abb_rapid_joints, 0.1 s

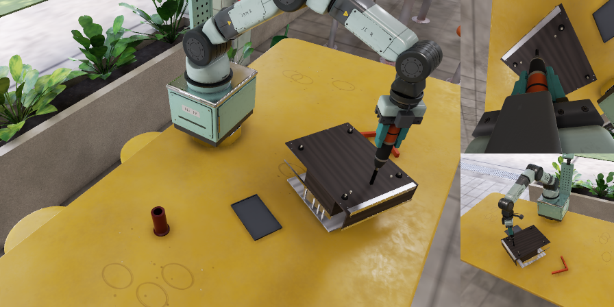R joints 1 46 -6 65 5 70 50, 603 -79 304, 0 1 -100, -85 -53 0, 34. Camera 673 -879 911, -42 60 -68, 82 57 0
MoveAbsJ [1.5,46.2,-6.3,64.7,5.1,69.6,50.1], vmax, fine, tool0;
g_MoveTo 34.0;

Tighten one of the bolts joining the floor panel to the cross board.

MoveAbsJ [2.5,46.2,-4.1,64.3,3.4,69.9,41.2], vmax, fine, tool0;
g_MoveTo 0.0;
